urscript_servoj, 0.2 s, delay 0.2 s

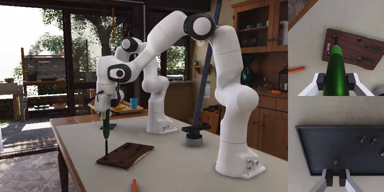R joints -59 19 8 153 -18 9 -3, 335 -654 29, 1 0 -100, 51 86 0, 9. L joints 19 13 18 119 -6 47 3, 534 13 233, 3 -2 -100, -61 -80 0, 33. Camera 863 1145 487, -42 -90 -14, -90 43 -1
servoj([-1.0325, 0.3399, 0.1422, 2.6644, -0.3110, 0.1508, -0.0497]) # right
rq_move(225) # right
servoj([0.3362, 0.2211, 0.3072, 2.0699, -0.0967, 0.8273, 0.0473]) # left
rq_move(151) # left

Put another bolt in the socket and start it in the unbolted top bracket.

servoj([-1.0287, 0.3394, 0.1390, 2.6643, -0.3130, 0.1511, -0.0471]) # right
rq_move(224) # right
servoj([0.3363, 0.2233, 0.3069, 2.0717, -0.0978, 0.8229, 0.0480]) # left
rq_move(255) # left
